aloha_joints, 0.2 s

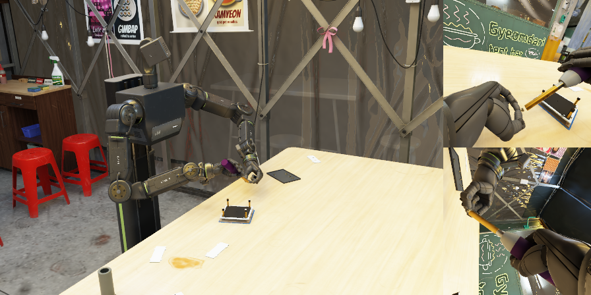R joints 8 22 -34 115 -13 -16 -6, 534 -33 144, 92 10 -39, 19 74 65, 0, tips 13 39 102, 18 43 103, 4 38 101, -10 41 103, -23 39 90. L joints 51 54 -85 108 18 -16 111, 499 73 61, 1 -80 -60, -100 -1 0, 0, tips 15 -34 90, 16 -44 91, 6 -38 54, -8 -35 48, -18 -34 44. Torso joints 682. Base. Camera 1485 -1502 837, -55 77 -31, 82 57 -5
[0.897, 0.935, -1.476, 1.890, 0.320, -0.281, 1.945, 0.00, 0.015, -0.034, 0.090, 0.016, -0.044, 0.091, 0.006, -0.038, 0.054, -0.008, -0.035, 0.048, -0.018, -0.034, 0.044, 0.140, 0.388, -0.596, 2.006, -0.222, -0.276, -0.112, 0.00, 0.013, 0.039, 0.102, 0.018, 0.043, 0.103, 0.004, 0.038, 0.101, -0.010, 0.041, 0.103, -0.023, 0.039, 0.090, 0.682, 0.000, 0.000, 0.000]

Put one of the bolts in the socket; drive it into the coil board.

[0.902, 0.933, -1.477, 1.893, 0.324, -0.287, 1.945, 0.00, 0.015, -0.036, 0.089, 0.017, -0.041, 0.089, 0.006, -0.038, 0.054, -0.008, -0.035, 0.048, -0.018, -0.034, 0.044, 0.142, 0.391, -0.597, 2.010, -0.219, -0.283, -0.111, 0.00, 0.018, 0.065, 0.086, 0.016, 0.019, 0.088, 0.004, 0.036, 0.100, -0.010, 0.042, 0.103, -0.022, 0.039, 0.089, 0.682, 0.000, 0.000, 0.000]
